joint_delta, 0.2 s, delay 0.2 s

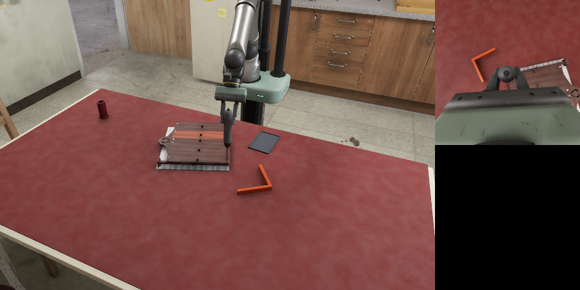R joints -17 32 -6 88 6 24 -4, 716 160 977, 57 13 -81, 22 -97 0, 31. Torso joints 452. Base. Camera 1690 539 1616, -75 -32 -58, -40 92 0

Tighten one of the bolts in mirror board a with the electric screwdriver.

R518499521501505500473469 B500500500
